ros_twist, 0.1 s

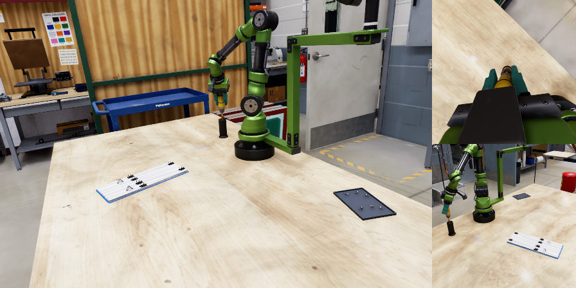R -7 -302 179, -25 -33 -91, -79 61 -1, 33. Camera 621 1013 473, -38 -86 -33, -90 43 -8

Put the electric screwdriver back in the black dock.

twist: {linear: {x: -0.002, y: 0.003, z: -0.054}, angular: {x: 0.00, y: 0.00, z: 0.00}}
gripper: {position: 0.000}
